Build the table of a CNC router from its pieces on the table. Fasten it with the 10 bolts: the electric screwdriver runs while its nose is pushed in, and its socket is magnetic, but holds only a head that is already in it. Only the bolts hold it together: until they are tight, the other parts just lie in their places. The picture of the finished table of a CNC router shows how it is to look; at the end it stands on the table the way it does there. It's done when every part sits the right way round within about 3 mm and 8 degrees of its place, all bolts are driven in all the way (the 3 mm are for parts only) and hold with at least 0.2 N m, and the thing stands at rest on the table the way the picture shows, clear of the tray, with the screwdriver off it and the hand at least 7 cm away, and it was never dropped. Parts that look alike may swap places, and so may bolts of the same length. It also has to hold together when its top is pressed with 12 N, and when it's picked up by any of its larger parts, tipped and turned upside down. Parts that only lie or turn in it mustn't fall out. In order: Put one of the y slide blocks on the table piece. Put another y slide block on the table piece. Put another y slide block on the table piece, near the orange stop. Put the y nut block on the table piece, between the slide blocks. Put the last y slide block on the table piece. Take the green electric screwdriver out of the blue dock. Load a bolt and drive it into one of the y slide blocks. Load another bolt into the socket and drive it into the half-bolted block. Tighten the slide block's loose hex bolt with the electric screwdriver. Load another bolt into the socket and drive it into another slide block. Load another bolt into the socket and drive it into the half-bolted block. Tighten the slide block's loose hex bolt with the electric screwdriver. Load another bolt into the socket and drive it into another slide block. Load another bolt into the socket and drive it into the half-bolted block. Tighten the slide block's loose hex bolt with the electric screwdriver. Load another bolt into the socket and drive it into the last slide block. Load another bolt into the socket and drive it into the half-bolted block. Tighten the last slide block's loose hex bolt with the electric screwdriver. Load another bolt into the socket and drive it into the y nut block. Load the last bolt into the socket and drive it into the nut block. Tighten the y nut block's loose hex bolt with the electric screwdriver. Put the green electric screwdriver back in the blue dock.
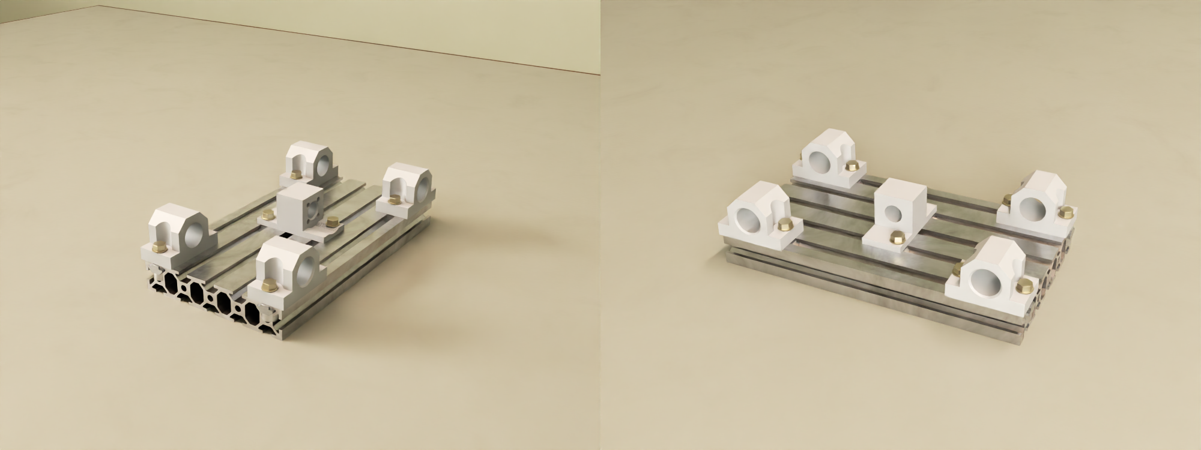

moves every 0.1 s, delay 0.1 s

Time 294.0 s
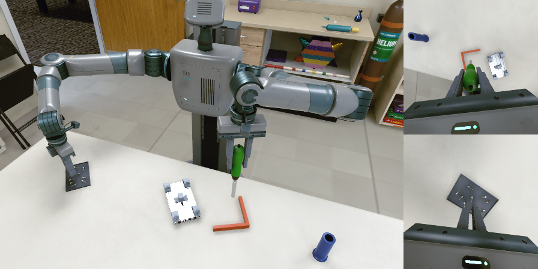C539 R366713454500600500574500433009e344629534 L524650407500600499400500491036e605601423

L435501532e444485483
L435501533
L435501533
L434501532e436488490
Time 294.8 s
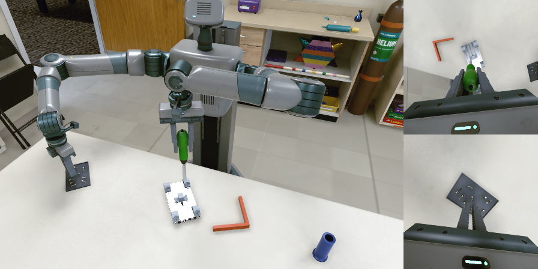C539 R366713454500600500575500434009e343629535 L479651427500600499400500491036e566593416

L451499526
L464499520
L479499512
hold
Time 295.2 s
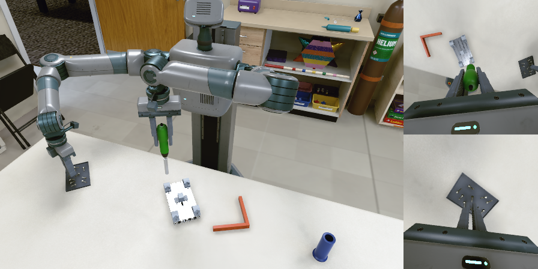C539 R366713454500600500575500434009e343629534 L468651433500600499400500491036e552591417

hold
hold
hold
L501498501
hold
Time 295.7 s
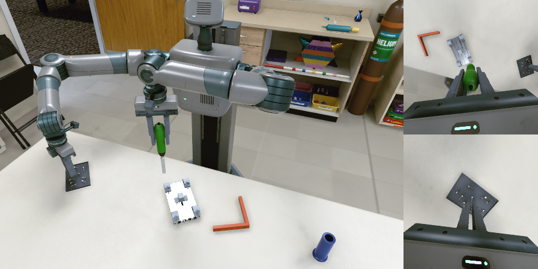C539 R366713454500600500575500434009e343629535 L467652433499600499400499491036e551591417

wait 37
R503499501
R503500502
R504502503
R503503503500499500500
R503504503
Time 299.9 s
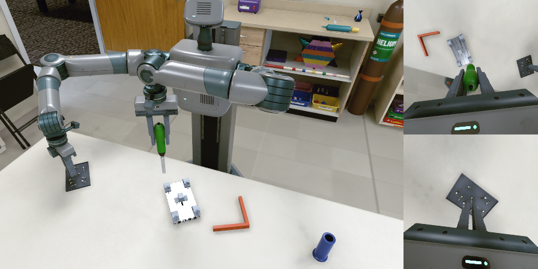C539 R367714455500600500575500434009e343629535 L467652433499600499400499491036e551591417

R503504503
R503504503500499500500
R503504502
R503505502
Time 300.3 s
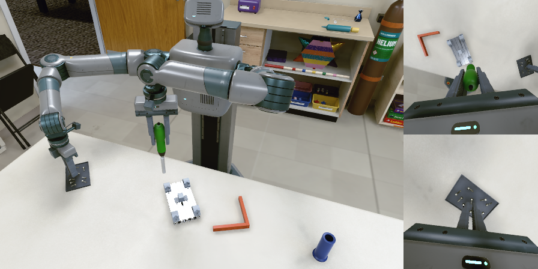C539 R367716455500600500576500435009e343630535 L467652433499600499400499491036e551591417

R503505501
R502505501
R501504501
R501504501
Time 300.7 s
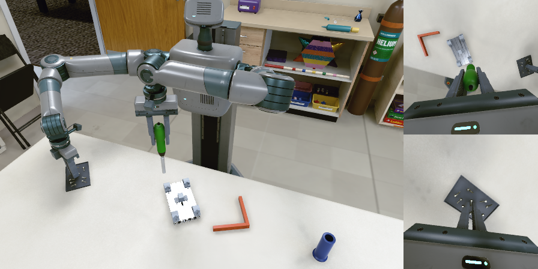C539 R368717456500600500576500435009e343631535 L467652433499600499400499491036e551591417

R501503501
R501498501
hold
hold
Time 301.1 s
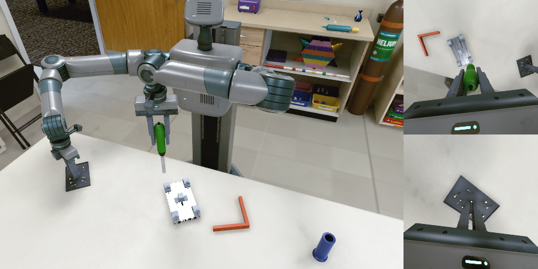C539 R368718456500600500576500435009e343631535 L467652433499600499400499491036e551591417

R501498500
hold
hold
hold
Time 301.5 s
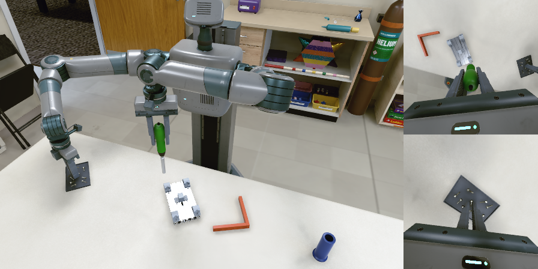C539 R368718456500600500576500435009e343631535 L467652433499600499400499491036e551591417

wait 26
R501498501
R501493500
R500488500
R498485497
R497485495
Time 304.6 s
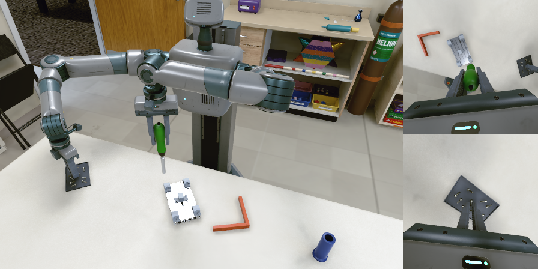C539 R367715455500600500576500435009e343630535 L467652433499600499400499491036e551591417

R497489495
hold
hold
hold
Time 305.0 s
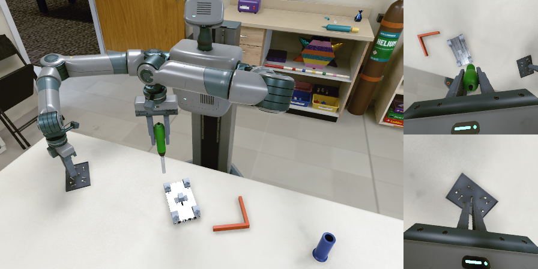C539 R366713454501600500576500435009e344629534 L467652433499600499400499491036e551591417

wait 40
R502500501
R502501502
R503502503500499500500
R503502504
